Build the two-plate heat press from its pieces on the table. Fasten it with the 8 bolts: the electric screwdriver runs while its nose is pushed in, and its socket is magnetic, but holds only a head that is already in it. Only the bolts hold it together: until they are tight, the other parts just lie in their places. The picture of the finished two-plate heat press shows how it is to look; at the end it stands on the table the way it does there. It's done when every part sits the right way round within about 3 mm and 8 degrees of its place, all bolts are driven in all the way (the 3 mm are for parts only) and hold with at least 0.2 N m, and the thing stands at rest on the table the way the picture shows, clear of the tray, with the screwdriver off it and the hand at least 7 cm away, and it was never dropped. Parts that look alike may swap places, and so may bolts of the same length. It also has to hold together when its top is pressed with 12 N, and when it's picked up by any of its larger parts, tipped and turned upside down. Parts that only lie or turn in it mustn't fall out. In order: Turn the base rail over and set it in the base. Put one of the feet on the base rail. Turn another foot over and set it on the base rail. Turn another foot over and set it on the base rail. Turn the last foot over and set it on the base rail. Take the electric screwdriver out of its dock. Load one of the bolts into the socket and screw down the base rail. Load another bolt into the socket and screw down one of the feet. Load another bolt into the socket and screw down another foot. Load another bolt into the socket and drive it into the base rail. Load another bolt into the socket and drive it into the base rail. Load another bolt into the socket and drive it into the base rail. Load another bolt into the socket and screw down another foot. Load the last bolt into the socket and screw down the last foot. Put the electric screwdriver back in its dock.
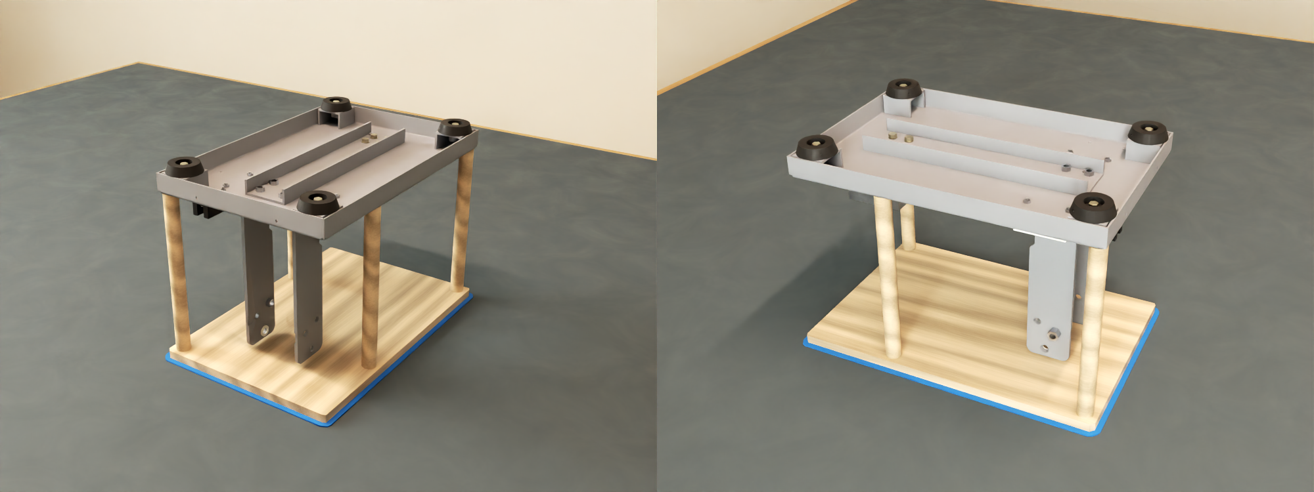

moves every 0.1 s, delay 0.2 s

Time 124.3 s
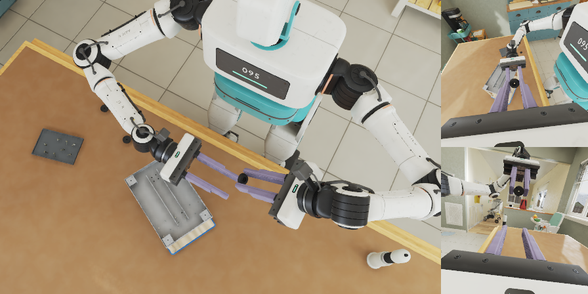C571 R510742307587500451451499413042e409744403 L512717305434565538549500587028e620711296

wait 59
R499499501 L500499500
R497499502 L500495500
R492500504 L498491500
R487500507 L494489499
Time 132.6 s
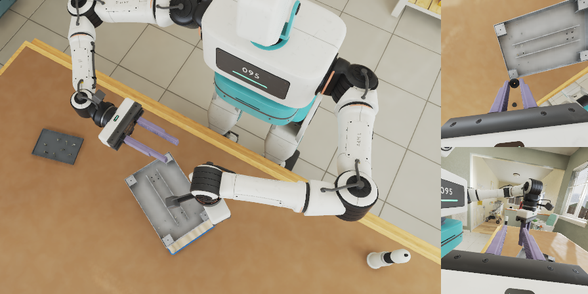C571 R471733328587500451451500413042e404733436 L496766296503600498455504589028e568699291

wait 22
L499500499
L497501498
L495502497
L493503496
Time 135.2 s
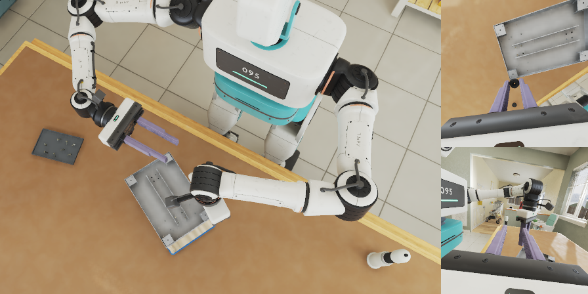C571 R471733328587500451451500413042e404733436 L495766296503600498455503589028e567699291

L492503495499499500500
L492503495
L493503496
L495504497
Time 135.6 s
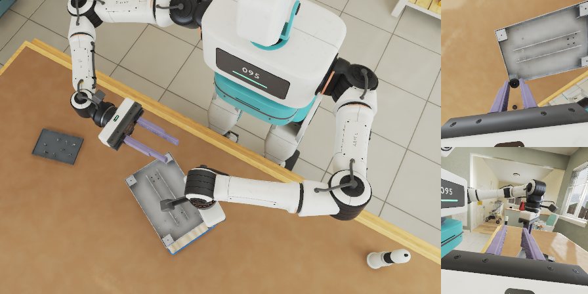C571 R471733328587500451451500413042e404733436 L492767294503600497454504589028e564700292

L498504498
hold
L500501500
L499502500
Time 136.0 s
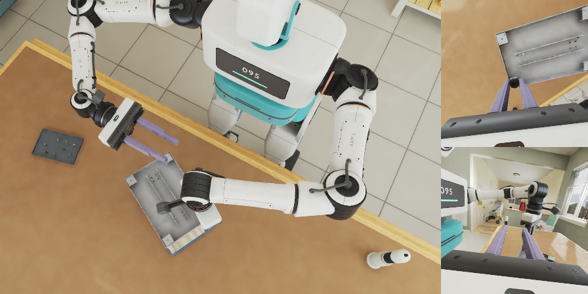C571 R471733328587500451451500413042e404733436 L491768293503600497454504589028e563700292

L500502500
L501501500
L501501501
hold
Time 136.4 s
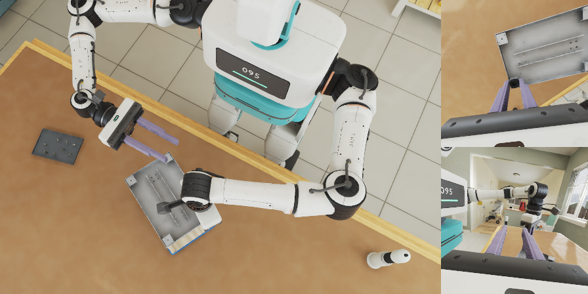C571 R471733328587500451451500413042e404733436 L490769293503600497454504589028e563701292

L499500501
L498500501
L498501501
L499502501
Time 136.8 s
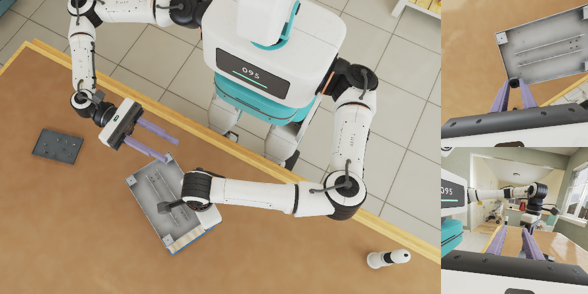C571 R471733328587500451451500413042e404733436 L491769293503600497454505589028e563701292

hold
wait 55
R500498500
R499494501
R497489503
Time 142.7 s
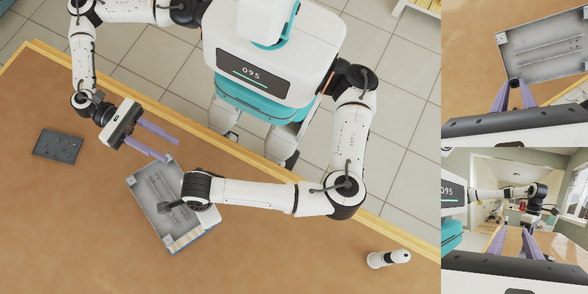C571 R471732329587500451451500413042e404733436 L491769293503600497454504589028e563701292

R495485505
R488488509
R480496514500499501500
R475511518502499504500
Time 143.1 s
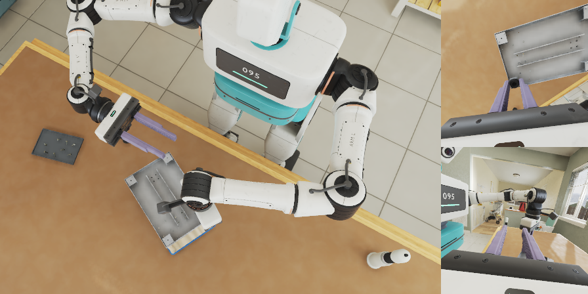C571 R469727331587500451451500413042e404730439 L491769293503600497454504589028e563701292

R475525520504498508500
R473536521507496514500
R471542522510493520500
R470546523512492525500
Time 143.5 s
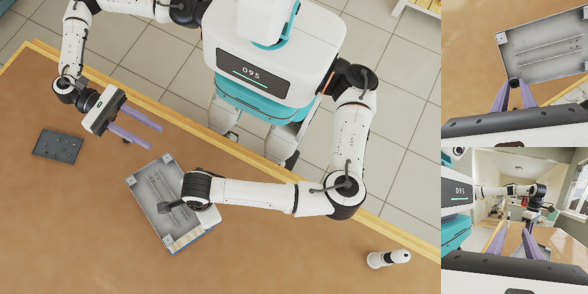C571 R457737339588514454454499411042e405727445 L491769293503600497454504589028e563701292

R471548523513492528500
R470550523513492530500
R469551522512492530500e498495494
R470550521510492530500
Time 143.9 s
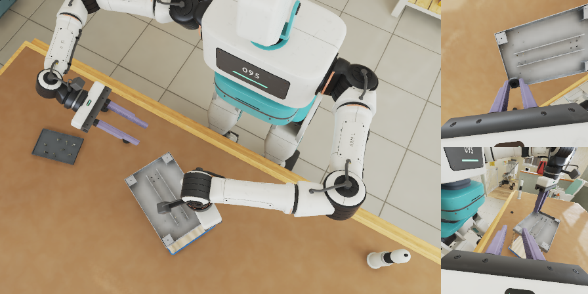C571 R445758350578554470465499406042e404725443 L491769293503600497454504589028e563701292

R473549522509492531500
R473548519509492533500
R472545515508492533500
R476543511507492532500
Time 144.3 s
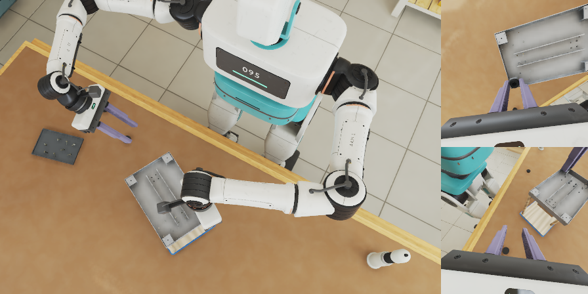C571 R432780359547587488476499403042e404724441 L491769293503600497454504589028e563701292

R481540509506492530500
R486534507504494524500
R492527506502496515500
R496519504501498508500
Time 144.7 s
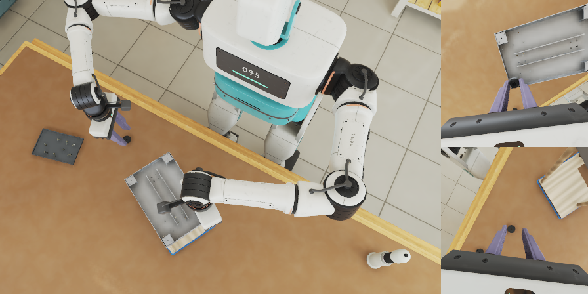C571 R423797363508600499487500401042e403728437 L491769293503600497454504589028e563701292

R499512501
R500506499
hold
hold
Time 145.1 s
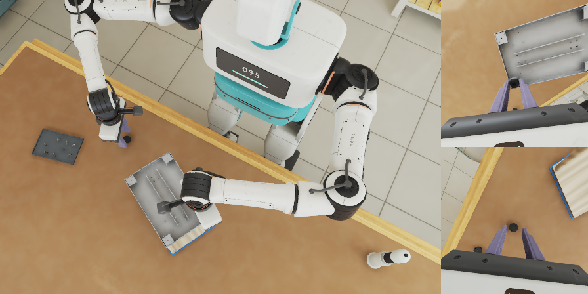C571 R423803364500600500489500401042e403729436 L491769293503600497454504589028e563701292

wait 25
R500501500
R500503501
R500506502
R500509502
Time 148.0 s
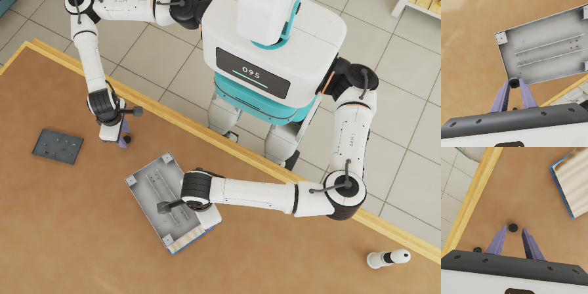C571 R423803364501600500489500401042e403729436 L491769293503600497454504589028e563701292

R500510502
R500510501
R500509501
R500506501
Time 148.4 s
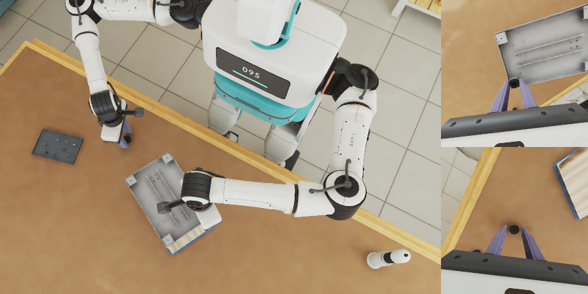C571 R423807365501600500489500401042e404730436 L491769293503600497454504589028e563701292

R500503500
hold
hold
R500500500499500500497
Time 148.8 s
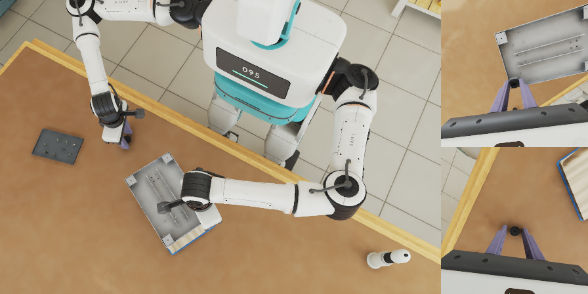C571 R423809365501600500489500401042e404731436 L491769293503600497454504589028e563701292

hold
hold
R500500500501500500497
hold
R500500499500500500497
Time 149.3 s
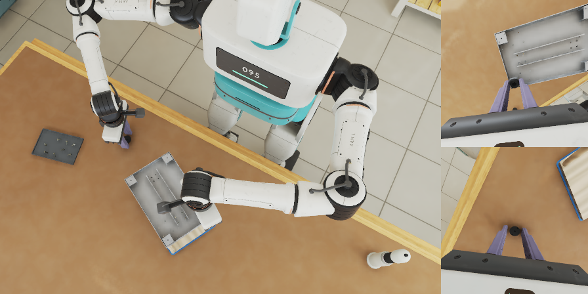C571 R423809365501600500489500401036e404731437 L491769293503600497454504589028e563701292

hold
R499500500500500500497
hold
R500500500500500500497
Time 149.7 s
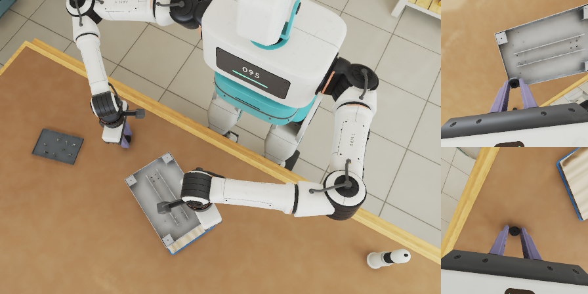C571 R423809365500600500489500401030e404731436 L491769293503600497454504589028e563701292

hold
R500500500500500500497
hold
hold
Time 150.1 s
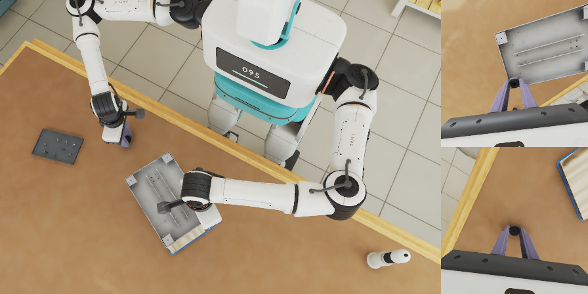C571 R423809365500600500489500401028e404731436 L491769293503600497454504589028e563701292

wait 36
L499502500
hold
hold
hold
hold
L499502500500500500500
hold
hold
hold
hold
hold
hold
hold
hold
hold
hold
hold
hold
hold
hold
hold
hold
hold
hold
hold
hold
hold
hold
L499502500500500500510
R500499500
R500496500
R500489499498499499500
R500480497495498496500
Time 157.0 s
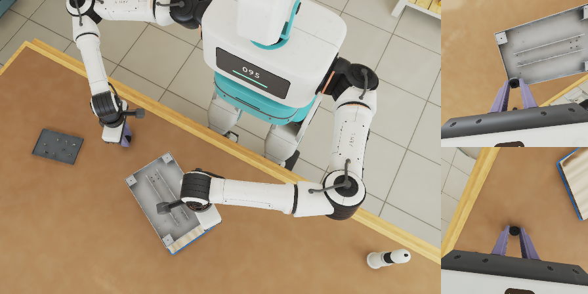C571 R423808365501600500489500401028e404731437 L491769293504600497454504589037e563701292

R503471494491497492500
R506464489488496489500
R509460484485495486500
R510457480483495484500
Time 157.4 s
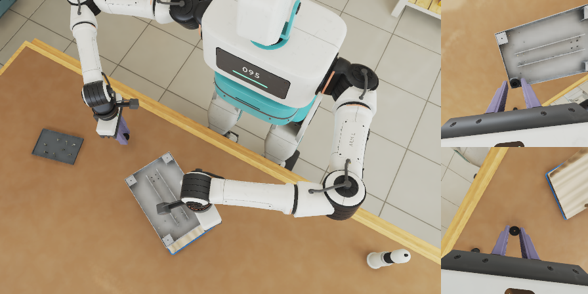C571 R424796362511599488493489401028e405725444 L491769293504600497454504589037e563701292

R512455477482495483500 L498500502
R514454474483494482500 L498496502
R514456471484494482500 L499487502500501501500
R514459471485495483500 L499477503500503502504
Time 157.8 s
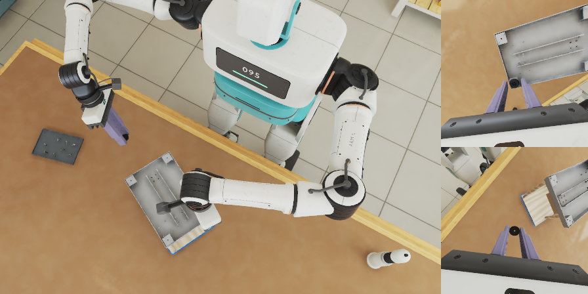C571 R429777353536587466495465406028e406721450 L490769294504600497455504589038e562700292

R515461472486495484500 L495470505503506507500
R516462472486495484500e496502488 L488466508506508515500
R519461470486495483500 L483468510511509525500
R522459468485495481500 L480471515517509535500
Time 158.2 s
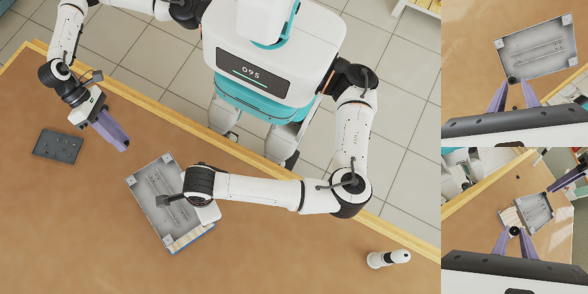C571 R436759340559566453491447416028e405723445 L487756296492600501462495592039e567697292

R523461468485495480500 L477474518521508542500
R521463469485495479500 L475473519525507547500
R521468472486494479500 L475472518526505547500
R524473475486494479500 L478474515526502544500
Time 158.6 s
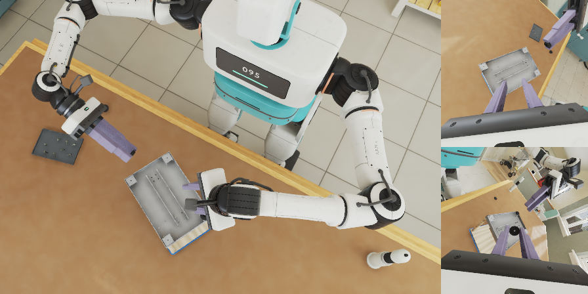C571 R445742326578534447480434428028e403728435 L477744304440573532490453588042e590714287

R524480480488496482500e502519478 L480479513523501539500
R522487485492497486500 L482484511519500533500
R516492490495498491500 L482489510514499523500
R509497494 L483494509509499514500
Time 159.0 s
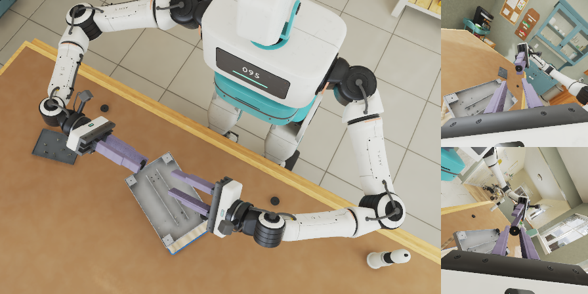C571 R456732317586504450467430437028e404736425 L468734310415516549526431568042e597742292

R504500497499500499500 L486497508505500508500
L491500505
R501500500 L495500502
L498500501
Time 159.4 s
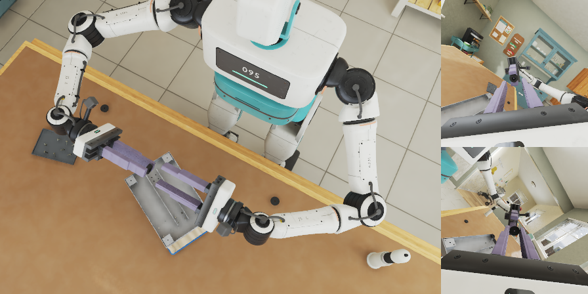C571 R458732315587499451465429439028e404738423 L462732313413500550536430562042e593751295

hold
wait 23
L498500501
L495500502
L492500503
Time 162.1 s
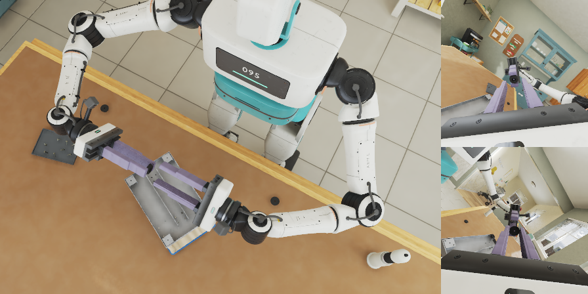C571 R458732316587499451465429439028e404738423 L461732313413500550535430562042e592751295

L489499504
L489499504
L491499504
L493500503
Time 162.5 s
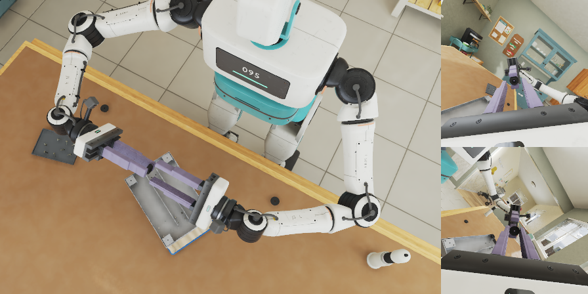C571 R458732316587499451465429439028e404738423 L457732315413500550536430562042e588751295

L495500502500500501500
L497500501
hold
hold
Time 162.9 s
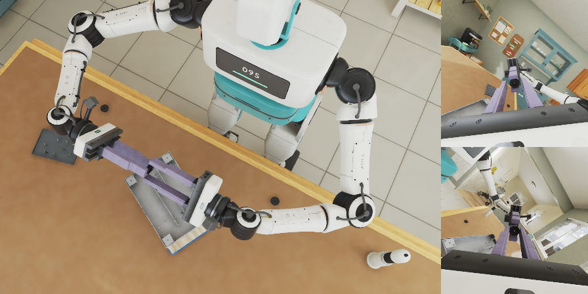C571 R458732316587499451465429439028e404738423 L455732316413499550536430562042e586751295

L500500500500500500497
hold
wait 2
L500499500500500500497
hold
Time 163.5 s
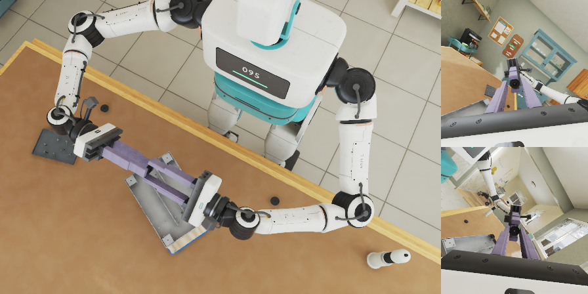C571 R458732316587499451465429439028e404738423 L455732316413499550536430562036e586751295

L500500500500500500497
hold
L500500500500500500497
hold
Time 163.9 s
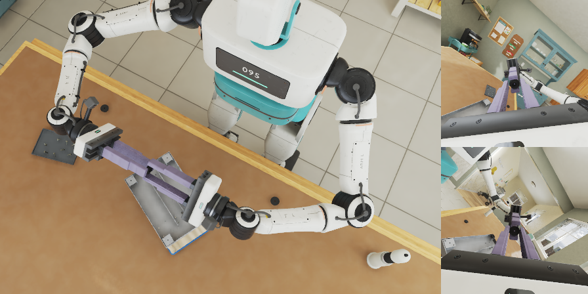C571 R458732316587499451465429439028e404738423 L455732316413499550536430562033e586751295

L500500500500500500497
hold
L500500500500500500497
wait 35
R500500500500500500516
hold
hold
hold
hold
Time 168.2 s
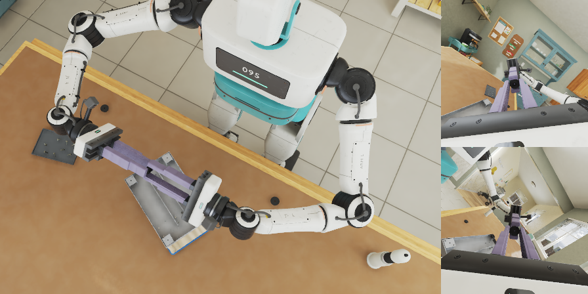C571 R458732316587499451465429439044e404738423 L455732316413499550536430562028e586751295

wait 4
R498500501
R496500503
R491499506
R485497509
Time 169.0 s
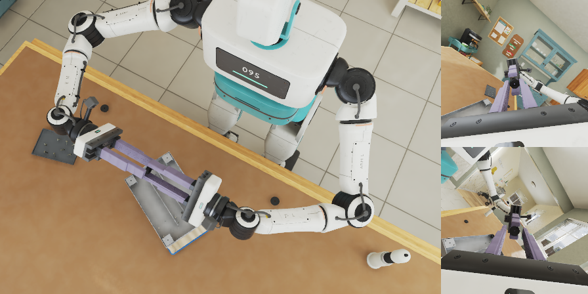C571 R458732316587499451465429439044e404738424 L455732316413499550536430562028e586751295

R478493513 L501500499
R472490516 L503501498500500499500
R471490517 L507502498498503496500
R474491515 L510504499495506492500
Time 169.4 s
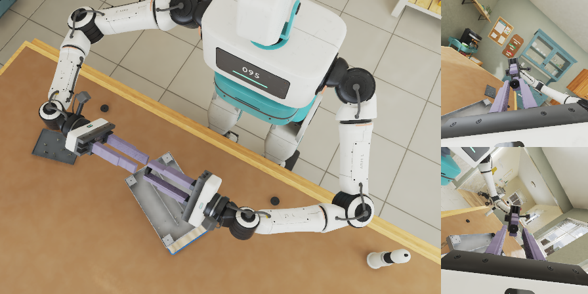C571 R450730321587499450465429439044e404736428 L455732316413499550536430562028e586751295

R481496511 L513508501489510486500
R488500507 L515513505484515479500
R494501503 L514517512478519475500
L512520519474522473500
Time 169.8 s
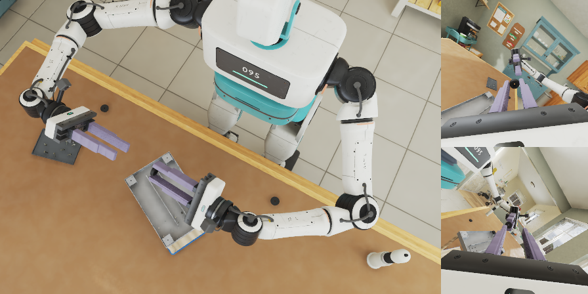C571 R440727326587499451465429439044e404734431 L460735316421519558533432566028e584738290

L508522521472522475500
L504522520472520478500
L502521519473518482500
L502520517472518485500e456461519
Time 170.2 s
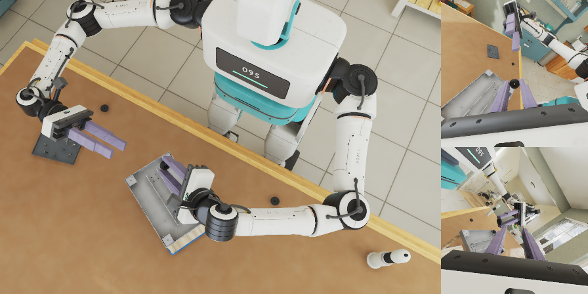C571 R439727327587499451465429439044e404734430 L465745325461571559534451581028e563717290

L502520513471518487500
L501520510470518489500
L501522507472516492500
L501522505476514494500
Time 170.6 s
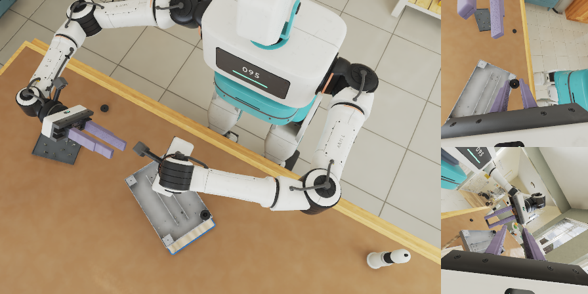C571 R439727327587499451465429439044e404734430 L466753330488593533547476585028e545702299

R500500500 L500521502482511496500
L500518500489507498500
L500513499495503499500
L500509500
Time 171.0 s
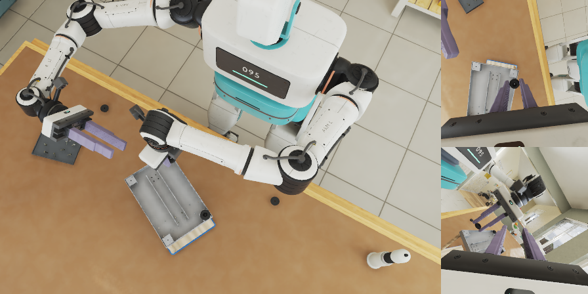C571 R439727327587499451465429439044e404734430 L466762331500600503562498579028e537698306

L500506501
hold
hold
hold
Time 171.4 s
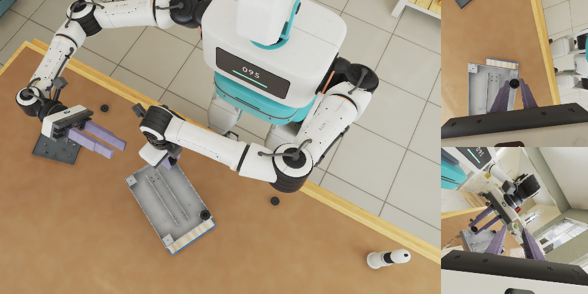C571 R439727327587499451465429439044e404734430 L466765331501600500563500578028e537699306

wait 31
L499500501
L498501502
L496502504
L494503505
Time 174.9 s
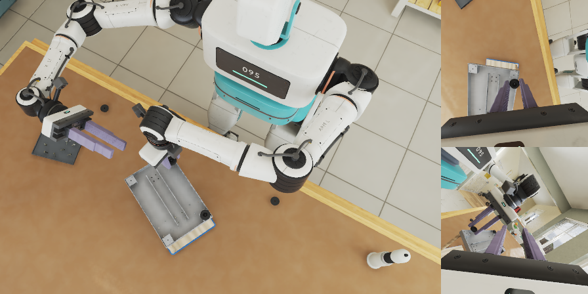C571 R439727327587499451465429439044e404734430 L465765331500600500563500578028e536699306

L493503506
L493504506
L495504505
L497504504
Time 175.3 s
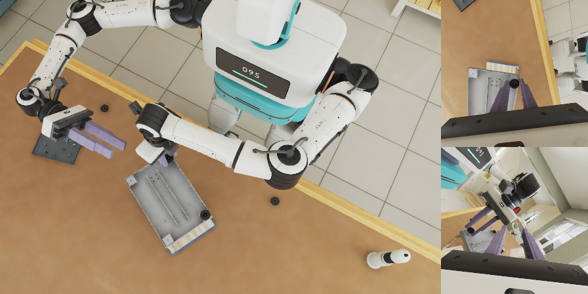C571 R439727327587499451465429439044e404734430 L462767334501600500563499578028e533700309

L499503502
L500502500
L500502499
L500502499
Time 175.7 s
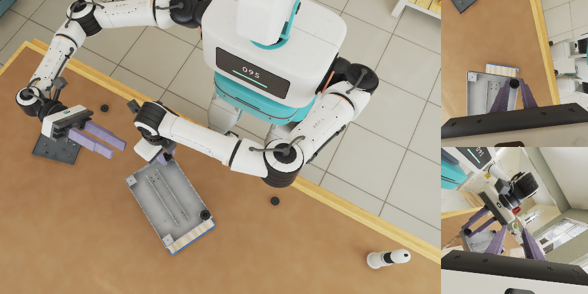C571 R439727327587499451465429439044e404734430 L462768335500600500563500578028e532701309

L500501499
L501501499
L501501500
L500501501
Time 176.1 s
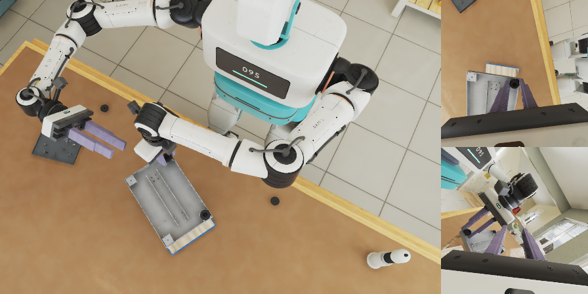C571 R439727327587499451465429439044e404734430 L462769335500600500563500578028e533701309

hold
L499501501
L499501501
L499502501
L500502501
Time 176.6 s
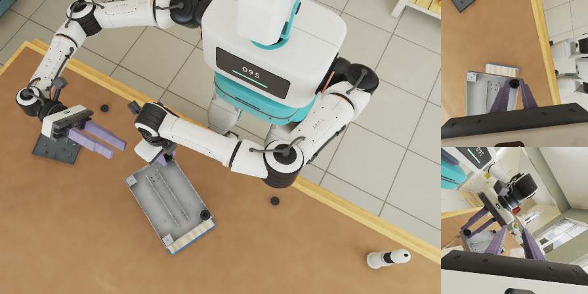C571 R439727327587499451465429439044e404734430 L462769335500600500563500578028e532701309

hold
hold
hold
hold
hold
hold
hold
L500502501
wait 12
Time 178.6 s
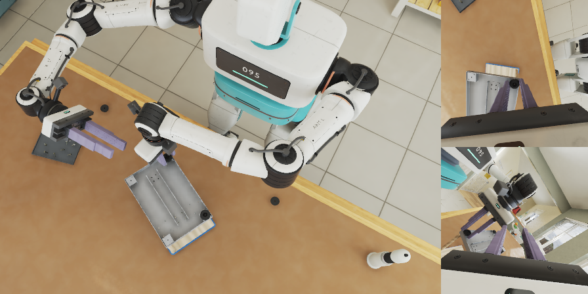C571 R439727327587499451465429439044e404734430 L462769335500600500563500578028e532701309

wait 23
L500502501
hold
hold
hold
hold
hold
hold
hold
hold
